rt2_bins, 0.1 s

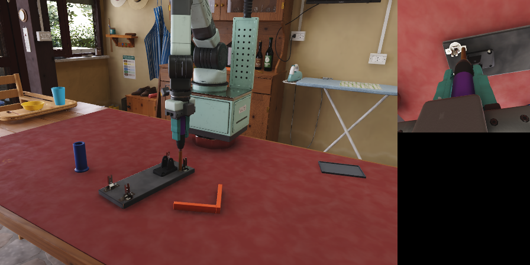R 363 60 911, 0 0 -100, 99 -16 0, 30. Camera 1125 572 1240, -82 -47 -33, -51 86 2

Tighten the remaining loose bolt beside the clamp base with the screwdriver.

0 128 128 127 128 128 128 254
